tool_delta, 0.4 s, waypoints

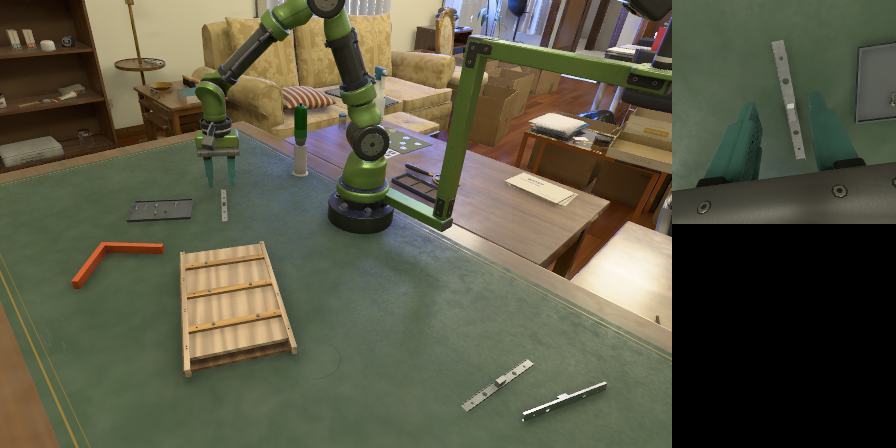R -256 478 941, 0 100 0, -97 0 -23, 40. Camera 1331, 3 53 85, 100 -5 0

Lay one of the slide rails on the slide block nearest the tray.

R465500549500500500480
